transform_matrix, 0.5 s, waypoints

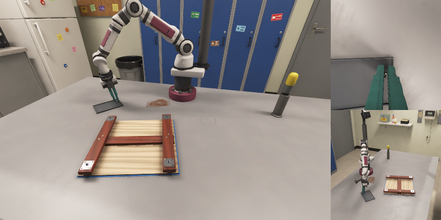R 178 -365 22, -21 2 -98, -69 70 17, 6. Camera 867 158 434, -81 -26 -52, -29 96 -2
matrix: -0.689 -0.694 -0.211 0.178 -0.713 0.701 0.023 -0.365 0.132 0.166 -0.977 0.022; gripper: 0.006

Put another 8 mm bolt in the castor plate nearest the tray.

matrix: -0.572 -0.773 -0.273 0.208 -0.752 0.627 -0.201 -0.338 0.327 0.090 -0.941 0.053; gripper: 0.000
